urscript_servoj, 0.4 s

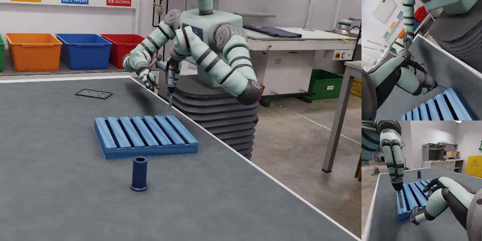R joints 54 19 -55 108 58 -46 69, 375 186 128, -36 70 -61, 77 60 22, 28, tips 13 11 91, 13 68 91, 5 37 62. L joints 23 60 11 131 147 -119 4, 340 252 183, 0 -2 -100, 0 100 -2, 26, tips 12 -18 104, 19 -55 106, 5 -57 105. Torso joints 185. Base. Camera 1025 1567 567, -46 -82 -35, -88 46 9
servoj([0.9477, 0.3272, -0.9657, 1.8890, 1.0074, -0.8101, 1.2022]) # right
rq_move(166) # right
set_thumb([0.013, 0.011, 0.091]) # right
set_index([0.013, 0.068, 0.091]) # right
set_middle([0.005, 0.037, 0.062]) # right
servoj([0.4041, 1.0533, 0.1950, 2.2880, 2.5582, -2.0712, 0.0761]) # left
rq_move(174) # left
set_thumb([0.012, -0.018, 0.104]) # left
set_index([0.019, -0.055, 0.106]) # left
set_middle([0.005, -0.057, 0.105]) # left
set_torso([0.185])
set_base([0.000, 0.000, 0.0000])

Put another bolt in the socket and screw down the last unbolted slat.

servoj([0.8324, 0.1912, -0.8989, 1.9013, 0.8923, -0.9203, 1.4803]) # right
rq_move(165) # right
set_middle([0.005, 0.036, 0.062]) # right
servoj([0.4070, 1.0556, 0.1942, 2.2879, 2.5597, -2.0701, 0.0782]) # left
rq_move(222) # left
set_thumb([0.014, -0.043, 0.096]) # left
set_index([0.018, -0.041, 0.101]) # left
set_middle([0.005, -0.045, 0.100]) # left
set_base([0.000, 0.000, -0.0002])
